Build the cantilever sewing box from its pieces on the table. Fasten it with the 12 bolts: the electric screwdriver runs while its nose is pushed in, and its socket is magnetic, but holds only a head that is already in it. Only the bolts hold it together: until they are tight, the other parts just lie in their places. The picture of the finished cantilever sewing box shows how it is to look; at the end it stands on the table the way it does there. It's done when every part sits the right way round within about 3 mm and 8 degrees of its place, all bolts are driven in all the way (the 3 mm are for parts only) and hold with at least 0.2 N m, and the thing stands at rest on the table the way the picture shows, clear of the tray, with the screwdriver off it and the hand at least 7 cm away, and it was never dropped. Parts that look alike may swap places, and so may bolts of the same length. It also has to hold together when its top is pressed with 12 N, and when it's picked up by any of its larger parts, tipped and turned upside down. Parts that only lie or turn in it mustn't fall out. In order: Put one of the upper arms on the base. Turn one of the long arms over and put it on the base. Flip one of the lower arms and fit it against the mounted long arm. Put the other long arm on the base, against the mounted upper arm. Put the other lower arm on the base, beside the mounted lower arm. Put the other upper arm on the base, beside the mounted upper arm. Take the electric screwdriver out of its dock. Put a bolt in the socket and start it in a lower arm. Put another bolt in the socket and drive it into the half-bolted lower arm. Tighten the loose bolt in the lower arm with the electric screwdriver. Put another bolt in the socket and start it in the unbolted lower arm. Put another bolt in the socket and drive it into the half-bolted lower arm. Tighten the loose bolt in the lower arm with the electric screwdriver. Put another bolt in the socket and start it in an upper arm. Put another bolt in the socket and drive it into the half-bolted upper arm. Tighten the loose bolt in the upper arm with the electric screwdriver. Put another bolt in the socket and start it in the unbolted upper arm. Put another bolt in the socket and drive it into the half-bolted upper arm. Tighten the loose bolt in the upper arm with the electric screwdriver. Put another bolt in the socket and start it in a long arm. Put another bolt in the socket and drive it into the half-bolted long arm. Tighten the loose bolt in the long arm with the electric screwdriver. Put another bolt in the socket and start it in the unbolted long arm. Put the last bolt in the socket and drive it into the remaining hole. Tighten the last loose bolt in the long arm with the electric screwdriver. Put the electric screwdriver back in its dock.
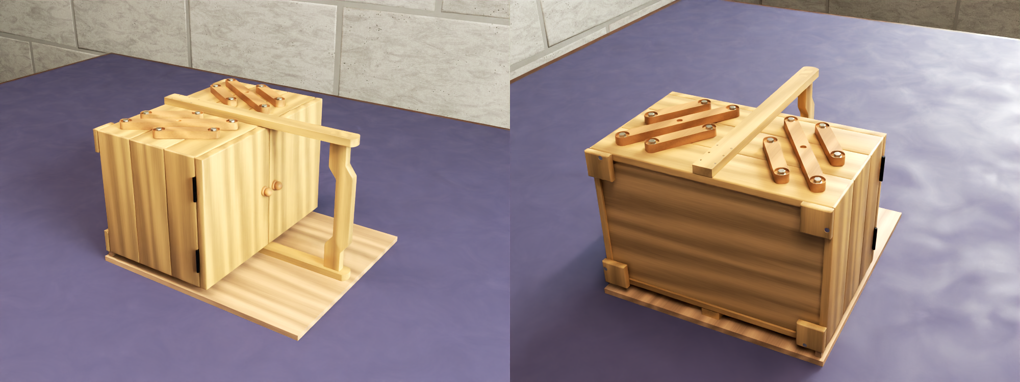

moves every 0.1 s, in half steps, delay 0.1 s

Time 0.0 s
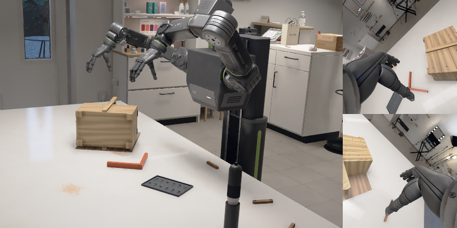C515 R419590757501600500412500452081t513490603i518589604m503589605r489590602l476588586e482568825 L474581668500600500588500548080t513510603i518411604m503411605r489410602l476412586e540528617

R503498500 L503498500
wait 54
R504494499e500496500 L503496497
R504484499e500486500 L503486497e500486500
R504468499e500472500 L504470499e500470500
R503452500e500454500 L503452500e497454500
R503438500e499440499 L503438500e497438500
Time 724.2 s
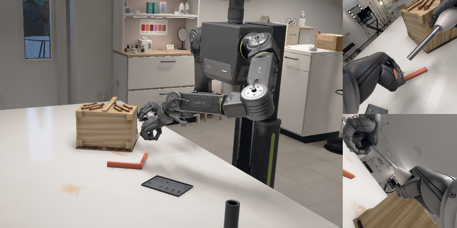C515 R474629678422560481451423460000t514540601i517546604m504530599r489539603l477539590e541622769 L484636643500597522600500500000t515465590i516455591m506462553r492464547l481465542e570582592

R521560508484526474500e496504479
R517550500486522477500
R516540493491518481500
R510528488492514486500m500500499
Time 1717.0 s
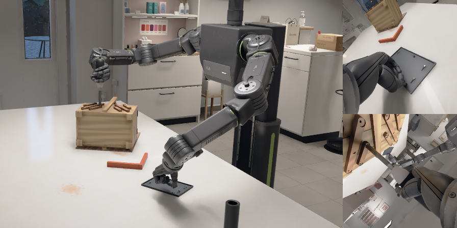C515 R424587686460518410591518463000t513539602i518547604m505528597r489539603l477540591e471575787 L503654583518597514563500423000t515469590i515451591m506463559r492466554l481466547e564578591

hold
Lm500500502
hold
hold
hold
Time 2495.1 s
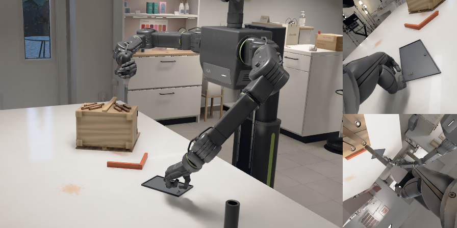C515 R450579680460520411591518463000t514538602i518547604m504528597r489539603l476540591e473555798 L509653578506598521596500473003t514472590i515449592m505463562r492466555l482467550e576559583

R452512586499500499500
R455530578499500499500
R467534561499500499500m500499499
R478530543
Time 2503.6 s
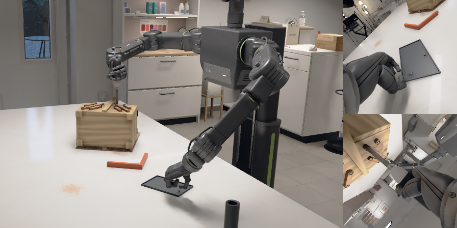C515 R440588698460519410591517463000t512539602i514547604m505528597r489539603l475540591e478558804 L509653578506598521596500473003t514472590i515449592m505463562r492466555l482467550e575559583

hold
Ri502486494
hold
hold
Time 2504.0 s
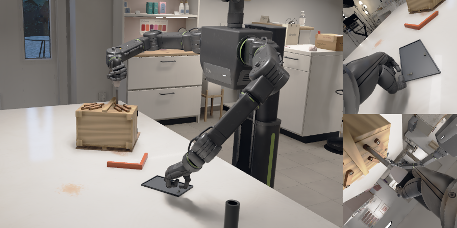C515 R440588698460519410591516463000t512539602i515547604m505528597r489539603l475540591e478558804 L509653578506598521596500473003t514472590i515449592m505463562r492466555l482467550e575559583

hold
hold
R501504504
hold
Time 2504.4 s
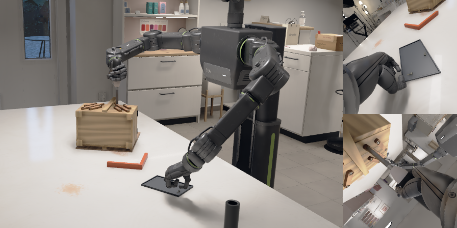C515 R440588698460519410591516463000t512539602i516546604m505528597r489539603l476540591e478558804 L509653578506598521596500473003t514472590i515449592m505463562r492466555l482467550e575559583

hold
hold
hold
hold
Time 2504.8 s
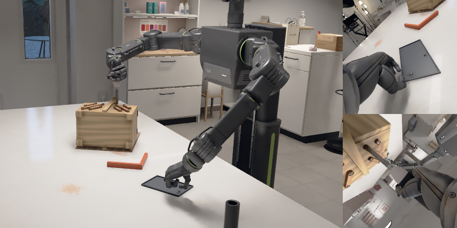C515 R440588698460519410591516463000t512539602i516546604m505528597r489539603l476540591e478558804 L509653578506598521596500473003t514472590i515449592m505463562r492466555l482467550e575559583

hold
hold
R501504501
hold
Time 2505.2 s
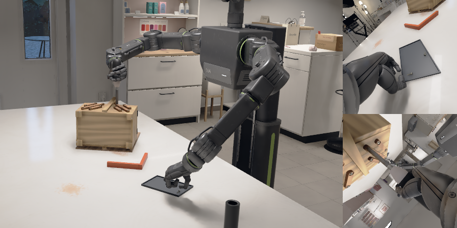C515 R440588698460519410591516463000t512539602i516546604m505528597r489539603l476540591e478558804 L509653578506598521596500473003t514472590i515449592m505463562r492466555l482467550e575559583

hold
hold
hold
hold
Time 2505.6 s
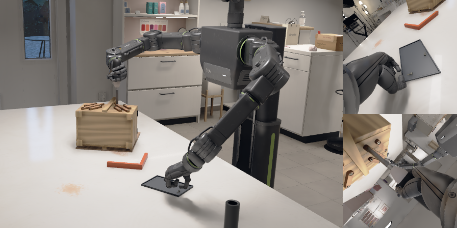C515 R440589698460519410591516463000t512539602i516546604m505527597r489539603l476540591e478558804 L509653578506598521596500473003t514472590i515449592m505463562r492466555l482467550e575559583

hold
hold
hold
hold
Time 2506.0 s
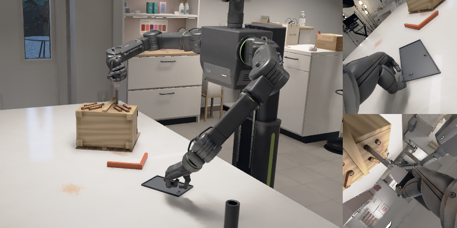C515 R440589698460519410591516463000t512539602i516546604m505527597r489539603l476540591e478558804 L509653578506598521596500473003t514472590i515449592m505463562r492466555l482467550e575559583

hold
R501500501
R501498501
R501496501
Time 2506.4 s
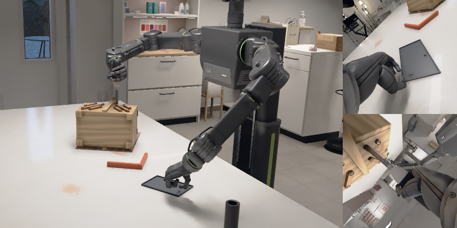C515 R440588698460519410591516463000t512539602i516546604m505527597r489539603l476540591e478558804 L509653578506598521596500473003t514472590i515449592m505463562r492466555l482467550e575559583

R501496504
hold
hold
R501498501
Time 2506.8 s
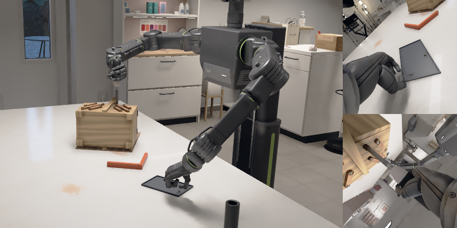C515 R440588698460519410591516463000t513539602i516547604m505527597r489539603l476540591e478558804 L509653578506598521596500473003t514472590i515449592m505463562r492466555l482467550e575559583

Rm500499499
Rl500498499
hold
Rt499515493i501488495
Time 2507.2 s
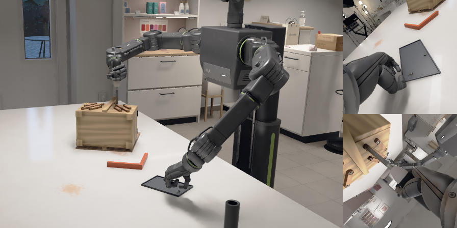C515 R440588698460518410591516463000t513539602i516547604m504528597r489539603l476539591e478558804 L509653578506598521596500473003t514472590i515449592m505463562r492466555l482467550e575559583

R503496503t498514494i501489496m500499500
R501494501t498513495i501490497
R501490501t498512495l499499500
Rt498512495i500490496
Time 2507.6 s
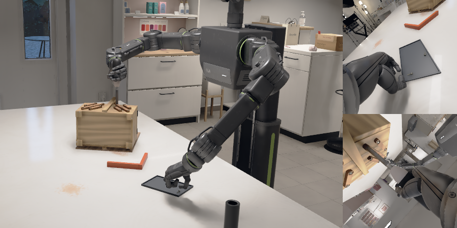C515 R440588698460518410591516463000t513539602i518548605m504528597r489539603l477540591e478558804 L509653578506598521596500473003t514472590i515449592m505463562r492466555l482467550e575559583

R503490503i500490496
Rt498511496
hold
Ri499492497
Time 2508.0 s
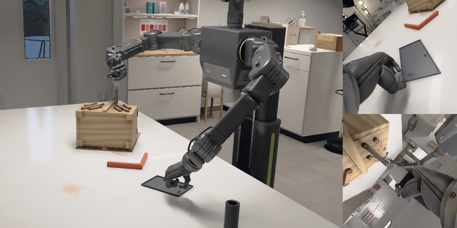C515 R440587698460518410591516463000t513539602i518547604m504528597r489539603l476540591e479558805 L509653578506598521596500473003t514472590i515449592m505463562r492466555l482467550e575559583

Rm500500499
hold
hold
hold
Rl500498499
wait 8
Rl499499500
hold
hold
hold
Rl500498500
hold
Rm500500501
hold
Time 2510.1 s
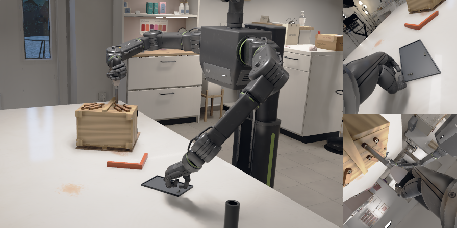C515 R440587698460518410591516463000t513539602i518547604m504528597r489539603l476540591e479558805 L509653578506598521596500473003t514472590i515449592m505463562r492466555l482467550e575559583

hold
Rl501497499
hold
Rm500499499
Rl501498499
hold
hold
hold
Ri499491497
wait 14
Rt499512495
hold
hold
Rt498511496
hold
Rl500499500
hold
hold
Rl501498499
hold
hold
hold
L503500503497500500500
L505502509491502503500
Rl500499500 L509506516483504505500
L514510523474504508500e530498497
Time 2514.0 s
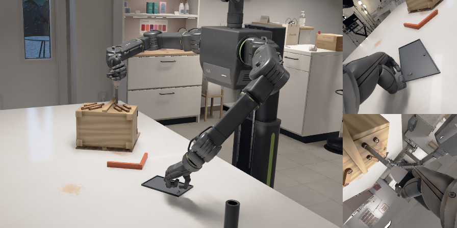C515 R439587698460518410591516463000t513539602i518547604m504528597r489539603l477540591e479558805 L509654579505598517596500472003t514472590i515449592m505463562r492466555l482467550e577558583

L513514526471504511500
L511514526473506509500
Rl501498499 L508512520480504508500
L507510513
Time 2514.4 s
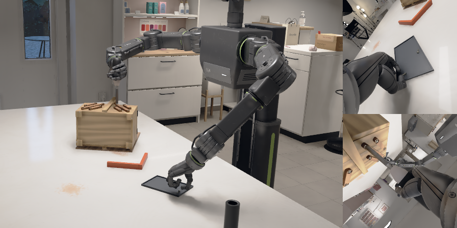C515 R440587698460518410591516463000t513539602i518547604m504528597r489539603l476540591e478557804 L511656582501600502595500469003t514472590i515449592m505463562r492466555l482467550e581558583

L504510507494502503500
L503508503
L499506501
L493502504
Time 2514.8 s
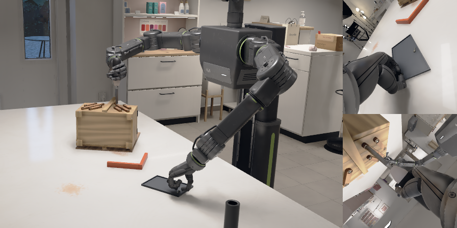C515 R440587698460518410591516463000t513539602i518547604m504528597r489539603l477539591e478557804 L511658583500600500595500468003t514472590i515449592m505463562r492466555l482467550e581559583

L490500507
L487498507
Rl500499500 L489498505
L490500504
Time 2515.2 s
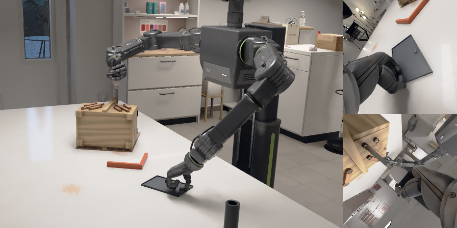C515 R440587698460518410591516463000t513539602i518547604m504528597r489539603l477540591e478557804 L509658583500600499595500468003t514472590i515449592m505463562r492466555l482467550e579559583

L491500503
L493500501
L492498500
Rl501498499 L492498500
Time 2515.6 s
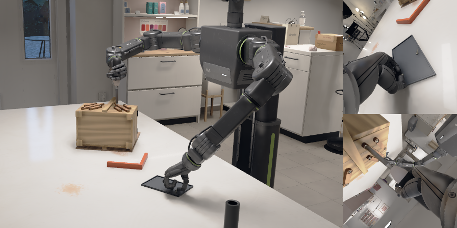C515 R440587698460518410591516463000t513539602i518547604m504528597r489539603l476540591e478557804 L507658583500600499595500468003t514472590i515449592m505463562r492466555l482467550e578559583

L493498498
hold
hold
Ri499490496m500500501
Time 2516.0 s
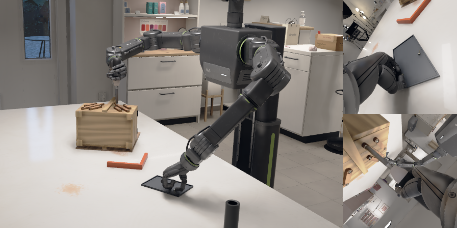C515 R440587698460518410591516463000t513539602i518547604m504528597r489539603l477539591e478557804 L506658583500600500595500468003t514472590i515449592m505463562r492466555l482467550e577560583

L501498501
Ri499490497
Rt499512495i500491497m500500499
Rl500499500
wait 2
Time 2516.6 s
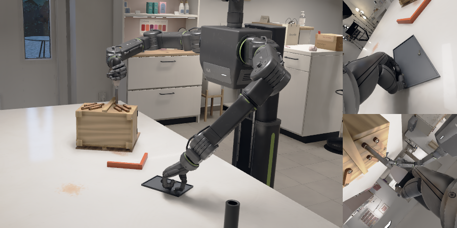C515 R440587698460518410591516463000t513539602i518547604m504528598r489539603l476540591e478557804 L506658583500600500595500468003t514472590i515449592m505463562r492466555l482467550e577560583

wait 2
Rm500500501
Rt498511496
hold
Rl501498499
L503494500500498500500
L501490499503496500500
L502484496504492499500
L502484493510488499500e510498499
L503482489514480498500
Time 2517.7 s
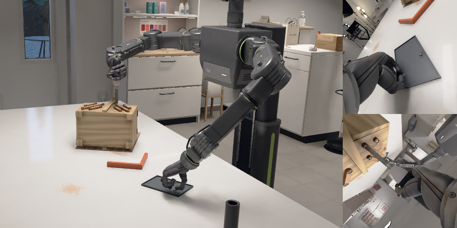C515 R440587698460518410591516463000t513539602i518547604m504528598r489539603l477539591e478557804 L506656583500600502596500472003t514472590i515449592m505463562r492466555l482467550e577558583

L505484485517476498500e516506499
L505486482520472498500
Rl500499500 L506490480521470496500
Ri499491497 L505492482520472498500e514512500
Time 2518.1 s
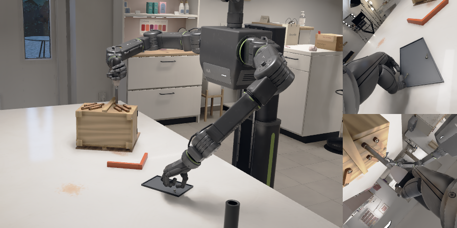C515 R440587698460518410591516463000t513539602i518547604m504528598r489539603l477540591e479558804 L506654580501599513599501487003t514472590i515449592m505463562r492466555l482467550e580559583

L506494486517476498500
L505494487513482499500
L504494493509488497500
L503496497504492499500
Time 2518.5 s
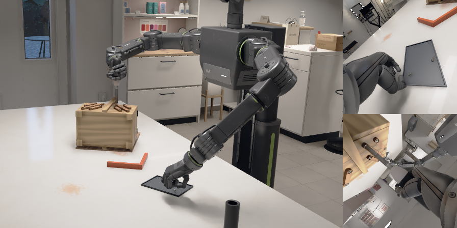C515 R440587698460518410591516463000t513539602i517547604m504528598r489539603l476540591e479558805 L507653578500598521600500498003t514472590i515449592m505463562r492466555l482467550e582560583

hold
hold
hold
hold
hold
Rl501498499
hold
hold
hold
Rl500499500
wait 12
L503500503
L503500506
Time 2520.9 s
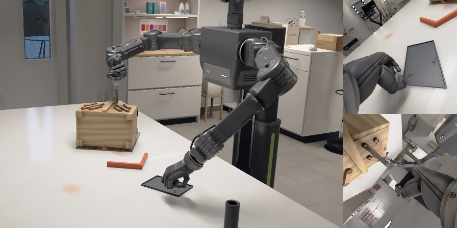C515 R440587698460518410591516463000t513539602i517547604m504528598r489539603l476540591e479558805 L507653578500598522600500500003t514472590i515449592m505463562r492466555l482467550e582560583

L504504507
L503504509
L504506510
L503506511
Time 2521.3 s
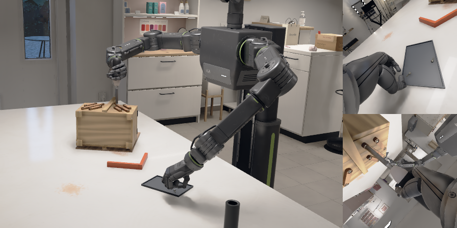C515 R440587698460518410591516463000t513539602i517547604m504528598r489539603l476540591e479558805 L507654579500598522600500500003t514472590i515449592m505463562r492466555l482467550e582560583

L503508511
L503508511
L504506513500502500500
L504506513
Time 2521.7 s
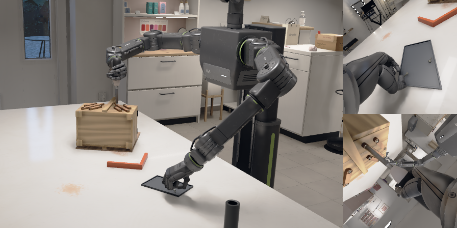C515 R440587698460518410591516463000t513539602i517547604m504528598r489539603l476540591e479558805 L507656581500598522600500500003t514472590i515449592m505463562r492466555l482467550e582561583

L504504510
L504504507
L501504504
Rm500499499 L501508501
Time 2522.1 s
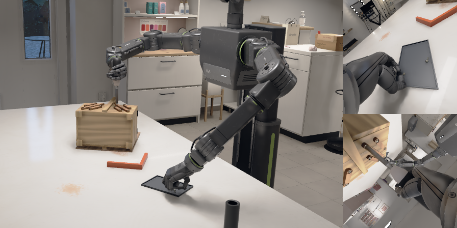C515 R440587698460518410591516463000t513539602i517547604m504528598r489539603l476540591e479558805 L508657582501598522600500499003t514472590i515449592m505463562r492466555l482467550e582561583

L501510501
L503510503
L501508501
L503504500
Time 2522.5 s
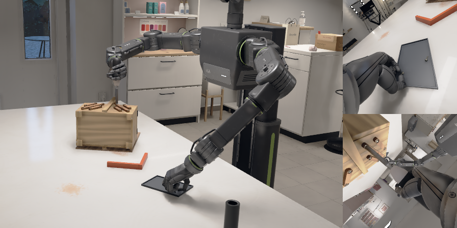C515 R440587698460518410591516463000t513539602i517547604m504528597r489539603l476540591e479558805 L508658582501598522600500499003t514472590i515449592m505463562r492466555l482467550e581563583

L503504500
hold
L501502501
L501502501
